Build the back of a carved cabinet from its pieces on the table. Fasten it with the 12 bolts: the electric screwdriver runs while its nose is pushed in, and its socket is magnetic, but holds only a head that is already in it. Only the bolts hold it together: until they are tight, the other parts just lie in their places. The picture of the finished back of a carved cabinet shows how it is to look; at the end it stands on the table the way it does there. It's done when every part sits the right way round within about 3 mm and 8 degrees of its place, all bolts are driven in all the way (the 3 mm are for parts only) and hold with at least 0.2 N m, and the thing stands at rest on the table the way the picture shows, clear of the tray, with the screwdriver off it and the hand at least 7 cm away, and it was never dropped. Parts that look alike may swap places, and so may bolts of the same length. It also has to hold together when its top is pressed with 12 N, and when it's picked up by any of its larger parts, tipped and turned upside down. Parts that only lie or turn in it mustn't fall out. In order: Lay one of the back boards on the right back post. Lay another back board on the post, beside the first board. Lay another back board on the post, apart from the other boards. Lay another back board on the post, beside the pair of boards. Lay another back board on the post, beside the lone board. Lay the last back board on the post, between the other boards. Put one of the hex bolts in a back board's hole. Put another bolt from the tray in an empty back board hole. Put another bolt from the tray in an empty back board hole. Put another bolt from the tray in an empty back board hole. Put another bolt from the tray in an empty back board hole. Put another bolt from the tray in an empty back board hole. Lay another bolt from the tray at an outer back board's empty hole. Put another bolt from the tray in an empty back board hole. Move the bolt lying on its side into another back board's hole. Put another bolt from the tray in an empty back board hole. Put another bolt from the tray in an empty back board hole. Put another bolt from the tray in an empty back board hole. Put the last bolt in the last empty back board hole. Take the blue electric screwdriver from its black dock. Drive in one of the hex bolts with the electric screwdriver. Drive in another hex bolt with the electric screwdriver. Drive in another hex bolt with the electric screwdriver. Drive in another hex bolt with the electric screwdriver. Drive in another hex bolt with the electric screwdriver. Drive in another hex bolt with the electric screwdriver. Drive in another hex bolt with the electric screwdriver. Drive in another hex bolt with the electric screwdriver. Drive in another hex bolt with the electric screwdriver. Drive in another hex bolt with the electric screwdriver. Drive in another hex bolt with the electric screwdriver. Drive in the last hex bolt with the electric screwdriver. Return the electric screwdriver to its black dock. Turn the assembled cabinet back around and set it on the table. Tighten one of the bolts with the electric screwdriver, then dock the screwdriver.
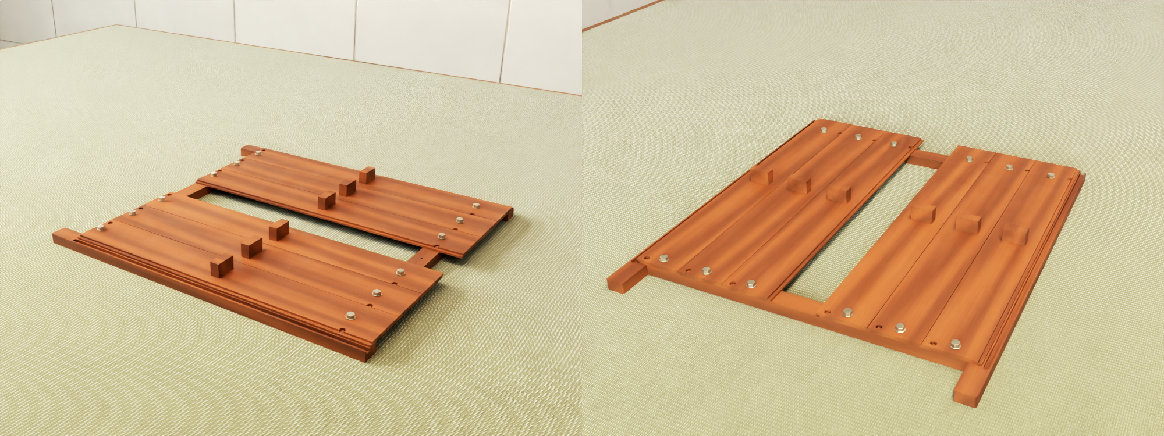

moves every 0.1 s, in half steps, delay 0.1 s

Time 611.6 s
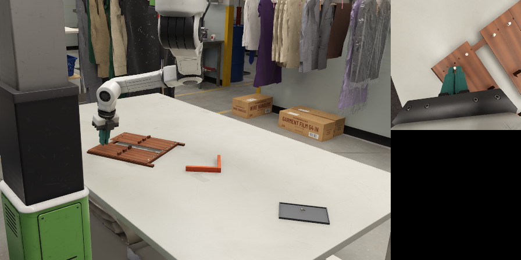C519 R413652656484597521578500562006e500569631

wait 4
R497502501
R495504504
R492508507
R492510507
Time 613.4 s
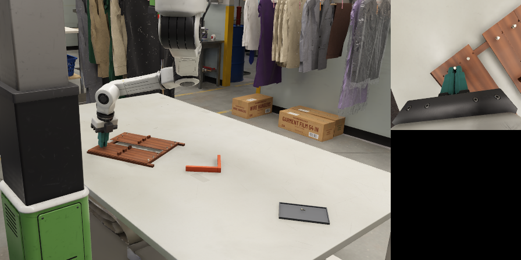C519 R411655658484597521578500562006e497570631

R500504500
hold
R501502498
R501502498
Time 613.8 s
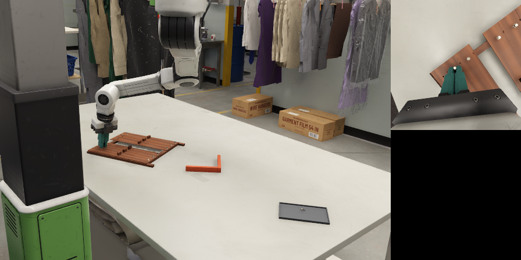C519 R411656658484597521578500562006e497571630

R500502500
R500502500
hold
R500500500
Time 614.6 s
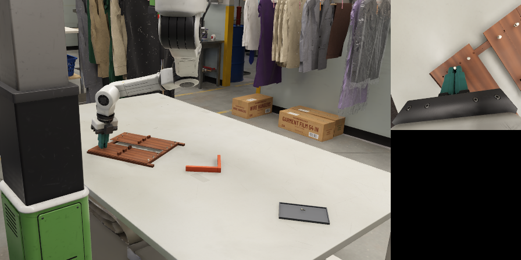C519 R411657658484597521578500562006e497571630

hold
hold
hold
hold
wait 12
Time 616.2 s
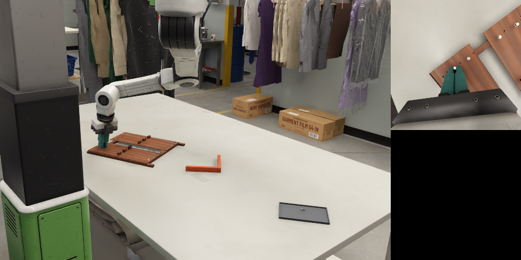C519 R411657658484597521578500562006e497571630

hold
hold
hold
hold
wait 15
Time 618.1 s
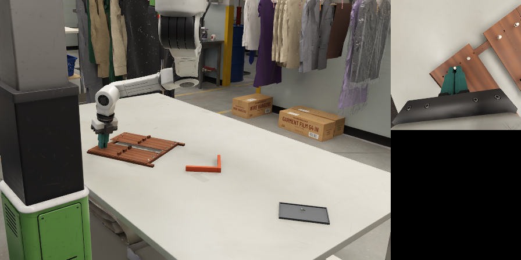C519 R411657658484597521578500562006e497571630

hold
hold
R500500500500498500514
R500500500500498500504
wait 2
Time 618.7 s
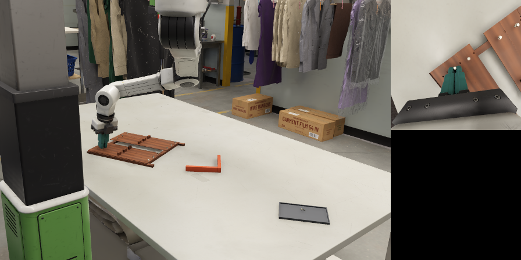C519 R411657658484597520578500563006e497571630

hold
hold
hold
R500496500
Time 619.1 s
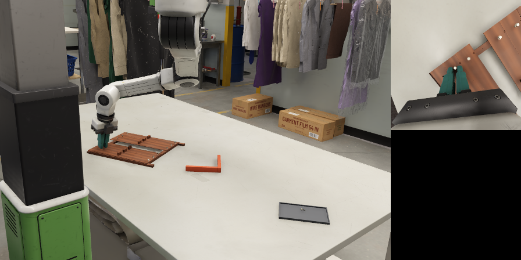C519 R411657658484597520578500563010e497571630

R500488500
R506478501498500499500
R515470501496500498500
R534470504495498497500
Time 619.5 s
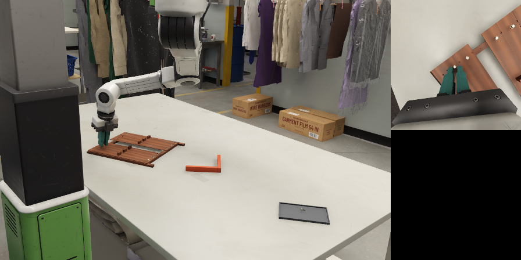C519 R412652658485597519578500563010e499569631

R555474506492496494500
R578480507491496491500
R591482507490494493500
R599486504492492494500
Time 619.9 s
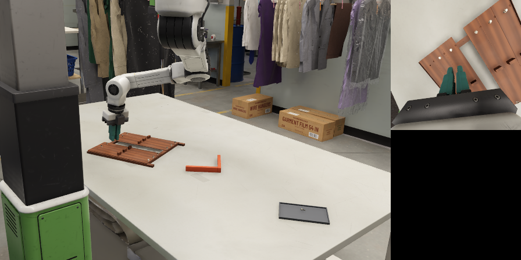C519 R425648659488598514576500565010e507566632

R603490502494492495500
R606492499494494495500
R612494497494494495500
R612496493496492495500
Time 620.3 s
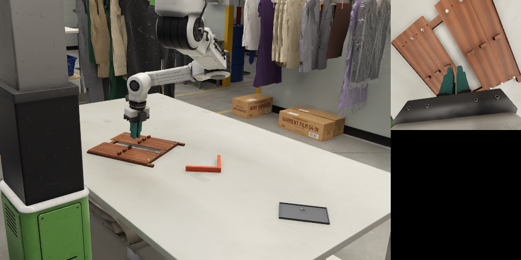C519 R448646659491599509572500569010e525562629

R608496488497492496500
R603498488497492496500
R603498488497492496500
R603498484496492498500
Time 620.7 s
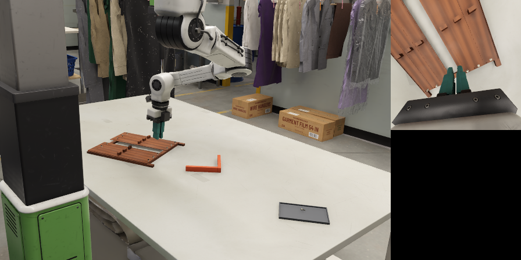C519 R471645657493600507568500573010e543558621

R603498479496492498500
R601498474497492496500
R601498471497492496500
R598500468496492498500
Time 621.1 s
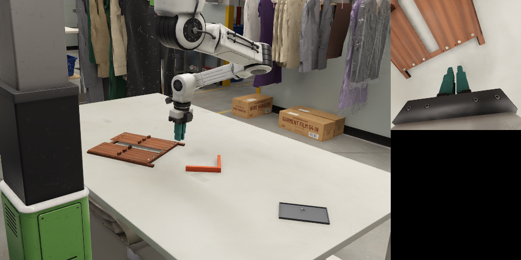C519 R496645651495600504563500578010e562552607

R599498466496492498500
R595498461499492497500
R594500459499492497500
R592500453499490497500
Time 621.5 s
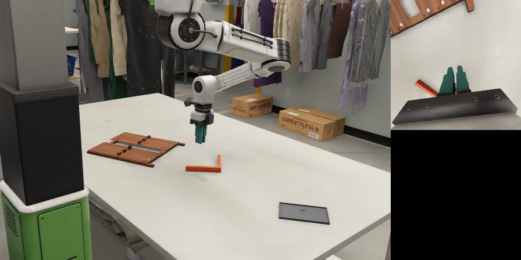C519 R514645644496600503559500581010e571548596

R590498448498490499500
R588500444498492499500
R584500442499492497500
R581500439499492497500
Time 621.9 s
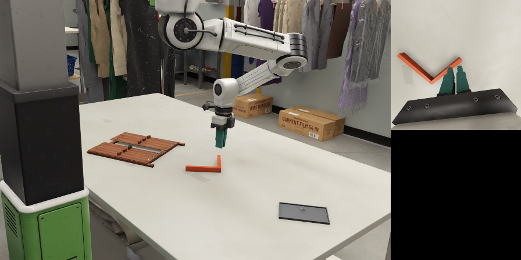C519 R534645633497600502553500585010e580543580

R581500436498492499500
R578500432498492499500
R574502426498492499500
R575500422498492499500
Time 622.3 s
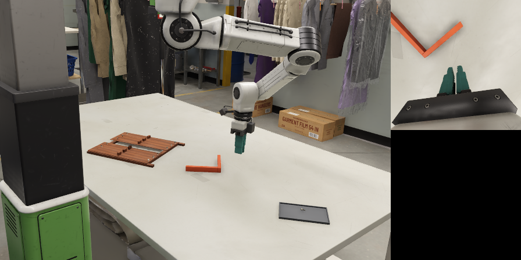C519 R553645617498600501547500588010e585535559

R573498416499492497500e506480406
R568500413499492497500e498498391
R562502415500492500500
R558500415500492500500e485500398
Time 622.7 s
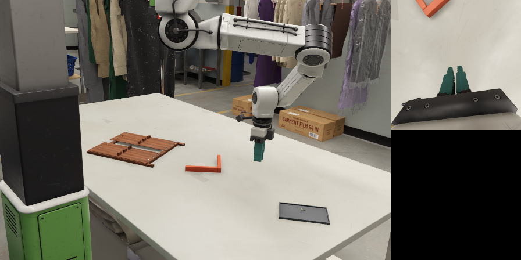C519 R568645598498600501541500591010e585533537

R555500411498492499500e477506396
R555502407498492499500e472502402
R557504408501492498500e467506404
R549506406500492500500e464506409
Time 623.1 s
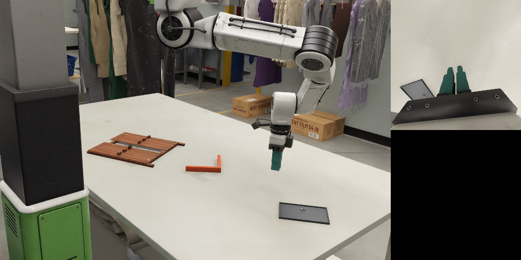C519 R580646579499600501535500593010e580534515

R543502405498492499500e463498420
R541502404499492497500e454504420
R539508403500492500500e452512423
R538508405500494500500
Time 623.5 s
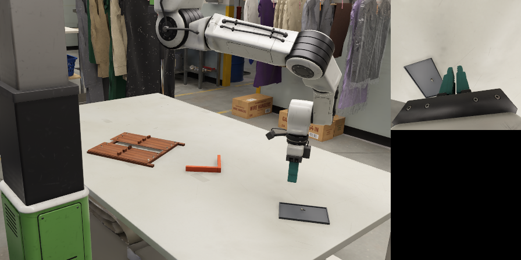C519 R589647558499600501530500595010e570535497

R535508407500494500500e456508441
R528506415500494500500e451520443
R521508425500494500500
R516506447
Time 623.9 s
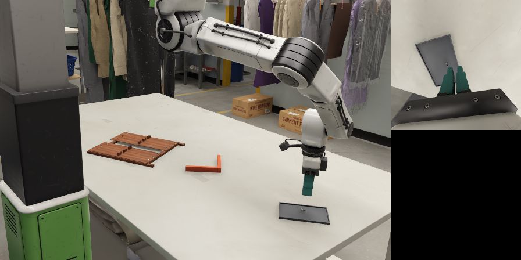C519 R595648542499600501526499597010e563537488

R509506469
R505504487
hold
hold
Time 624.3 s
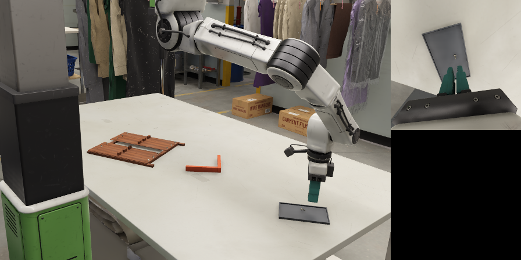C519 R597650535499600501525500597010e559538484

hold
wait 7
R497502501500498504500
R495504502502498513500
R488508505506500523500
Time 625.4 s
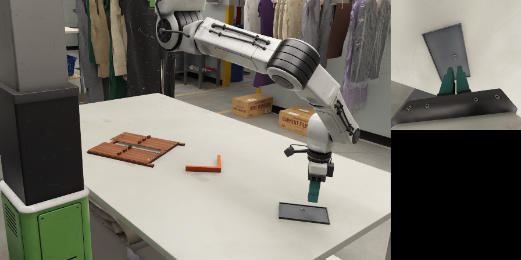C519 R596650536497600501524500597010e559539485

R484512505509500534500
R477516506510500541500
R474516507512500547500
R476514508512498547500
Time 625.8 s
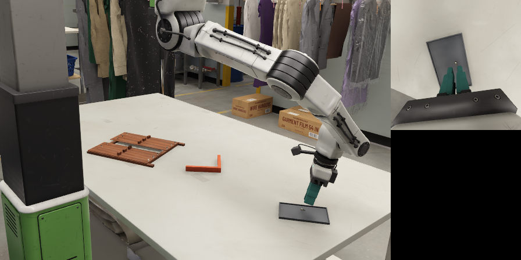C519 R592653537471595507524500597010e561549489

R478512507510498541500e508560540
R484510505507500531500
R489508503504500518500e499538524
R495506502503500508500
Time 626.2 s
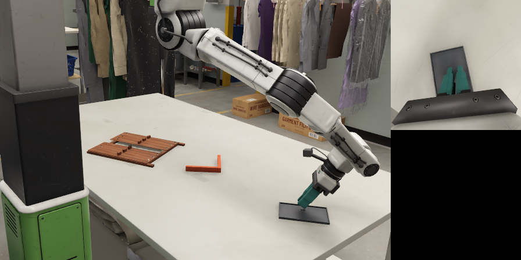C519 R589655538447584513524500597010e562557495

R498506499501500503500
R501506498
R500506500
R500506500
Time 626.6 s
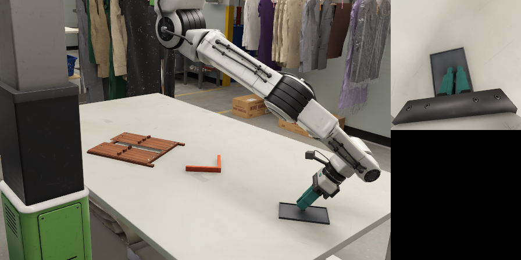C519 R588656538444582514524499597010e562561497

R500506500
R500504500
R500502500
hold
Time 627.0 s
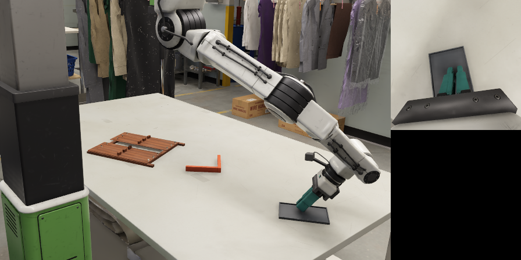C519 R588658538444582514524500597010e562561498

hold
R500500500
hold
hold
R500500500500500500490
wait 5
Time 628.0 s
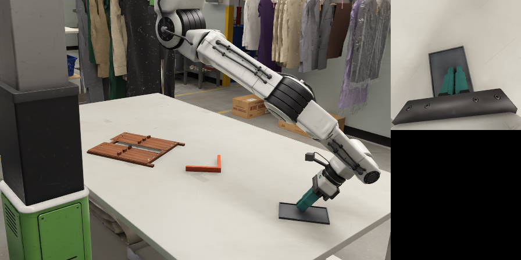C519 R588658538444582514524500597006e562561498

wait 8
R500496500
R500490500
R500480500500504500500
R500474500500508500500
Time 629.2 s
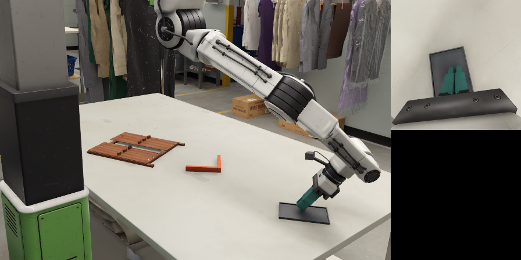C519 R588656538444582514524500597006e562561498

R500472500500518500500
R502476501500530500500
R501484503500544500500
R503494504502554501500
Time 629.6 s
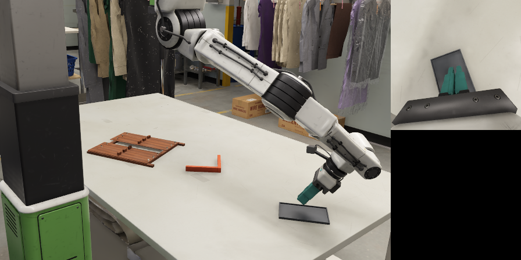C519 R589651538448582523540500592006e559558493

R504502505502560501500
R504506505500562500500
R504508505500564500500
R505512503500562500500
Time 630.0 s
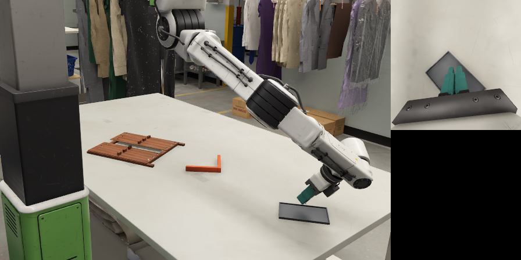C519 R590652540465582546580500560006e546562482

R504514502500554500500
R503516504501544498500
R501514503501528498500
R500512500500514500500
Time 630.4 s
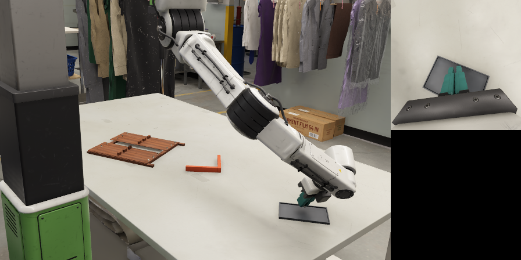C519 R590655540481582555595500532006e537565478

R500510500500506500500
R500508500
R500506500
R502506501
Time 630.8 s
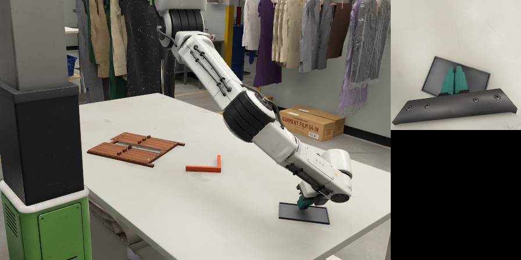C519 R591657540484582556596500528006e535567478

hold
R501500498500500500514
R499500497500500500504
hold
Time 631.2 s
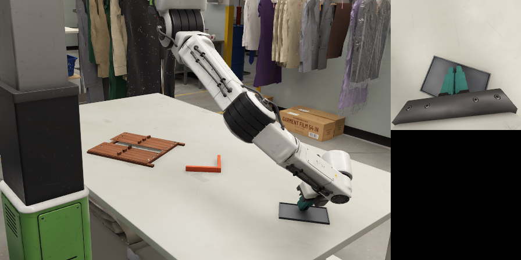C519 R591657540484582556596500528006e535567478

hold
hold
hold
hold
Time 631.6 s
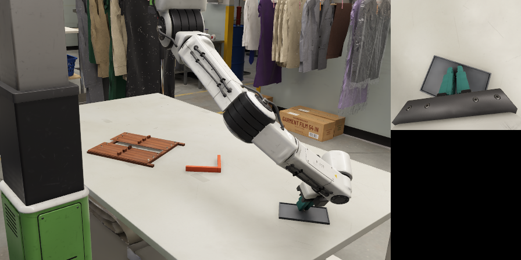C519 R591657540484582556596500528010e535567478

R500494500
R500490500
R500482500496500498500
R499476502492500498500
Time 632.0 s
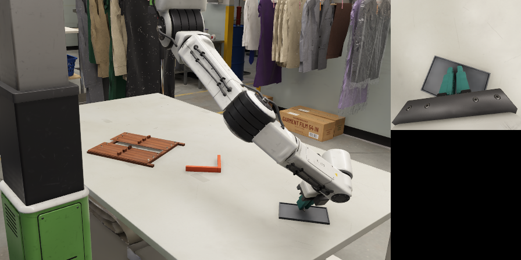C519 R591655540484582555596500528010e535565477

R500472500480500494500
R503474499469500491500
R502480496459500488500
R502486492449500485500
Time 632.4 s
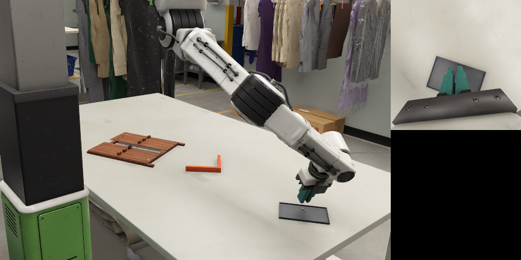C519 R591651540488591540596500528010e539556475

R503488486445500485500e582410533
R505490478445500485500e571438541
R508492472451502486500
R510492472461502489500
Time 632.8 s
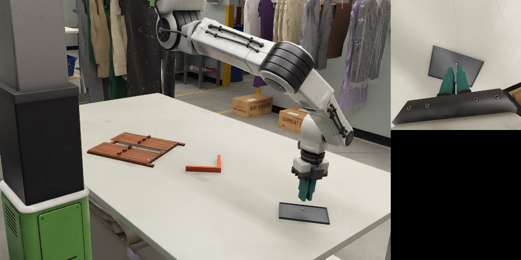C519 R592649535501600497596500528010e558537483

R508496475472500492500
R505500482484500496500
R503500490
hold
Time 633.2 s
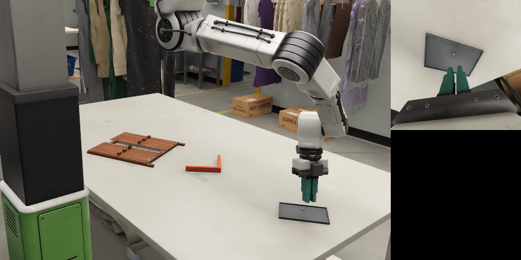C519 R593648531505599484596500528010e562534487

hold
hold
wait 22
R500500500496500498500e499506502
R499502502493500496500e502512505
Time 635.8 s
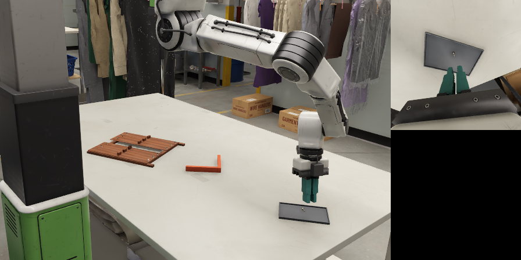C519 R593648531505598483596500528010e562534487

R498508504484500496500e511522517
R496512507472500492500e528528537
R497512510463500490500
R496514512457500487500
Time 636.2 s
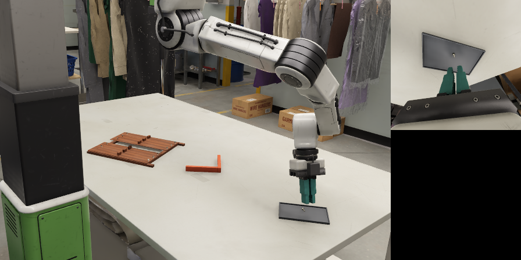C519 R593651532510593465596500528010e568539495

R500512513454500485500e546546589
R499512515454500485500e532564586
R498512512459500488500
R495510509464500491500
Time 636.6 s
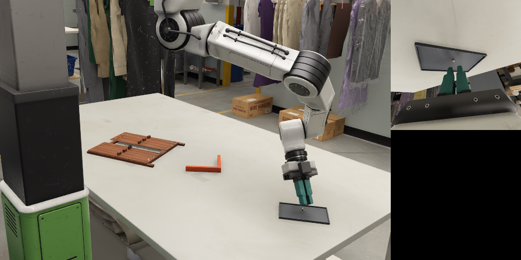C519 R593654535518576438596500528010e576550513

R497508505476500494500
R498508504487500495500
R500506500
R497506501
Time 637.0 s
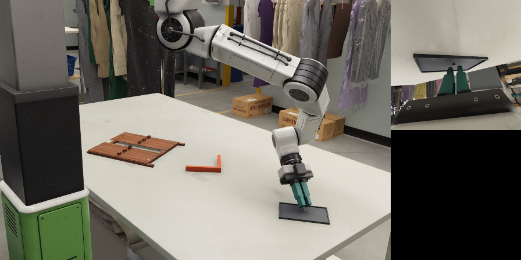C519 R592655535521567429596500528010e577554522

R498504499
R500506500
R500506500
R500504500
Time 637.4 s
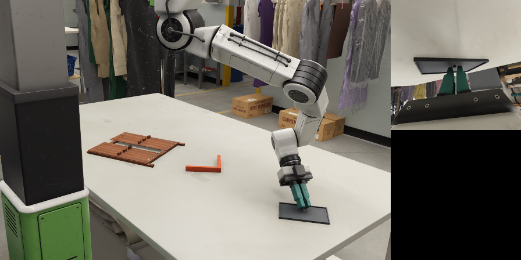C519 R592657535521567429596500528010e577555522

R500502500
R500502500
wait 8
R500500500500500500490
hold
hold
hold
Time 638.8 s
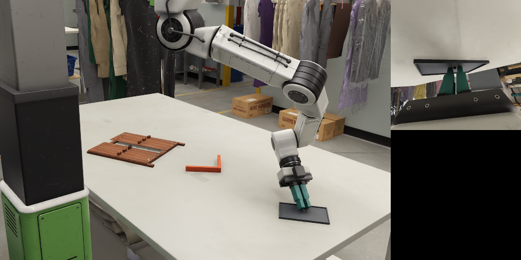C519 R592657535521567429596500528010e577555522

hold
hold
hold
hold
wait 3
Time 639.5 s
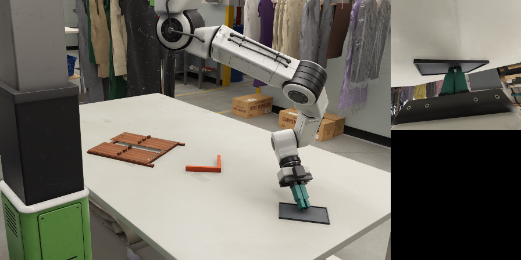C519 R592657535521567429596500528006e577555522

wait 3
R500494500
R500486500502500501500e499494488
R497476501505498503500
R492470503511496506500
R481470510522492509500
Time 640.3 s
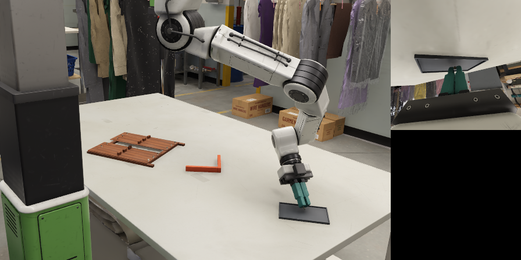C519 R592654536521568430596500529006e577553520

R468472519534486513500
R452476531543478518500
R436480541545470521500e465460419
R419482548543462522500
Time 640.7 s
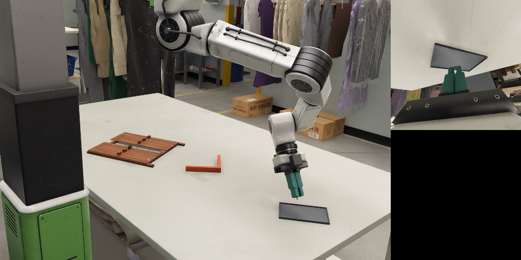C519 R583648541520587454591501542006e572542503

R409484554536458521500
R404488558527456521500
R402492562521454520500e500502500
R407496562518454518500
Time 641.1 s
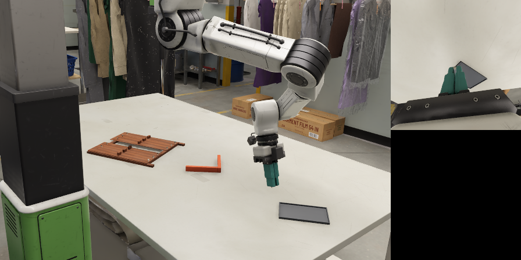C519 R566645552516597480576501565006e570538498

R409498559513456518500
R408498556511456517500
R406496555510456516500e522532550
R405496557506456514500
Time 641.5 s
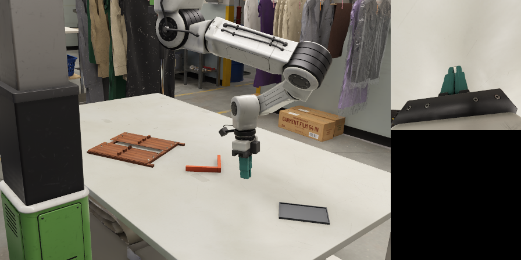C519 R546644564507600495550501587006e573542504

R404496558504454513500
R406494559502454513500e522546592
R406498559502456513500
R408500560501456512500
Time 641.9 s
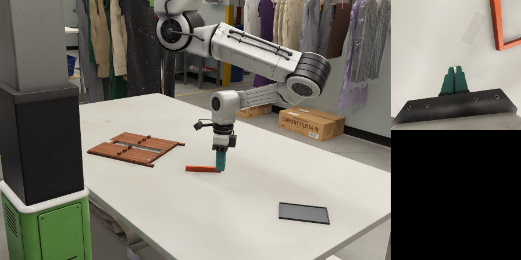C519 R523643579496600500513501599006e579554526

R408502560501456512500
R411500559499456511500e490556623
R413500559500458509500
R411500558498458508500
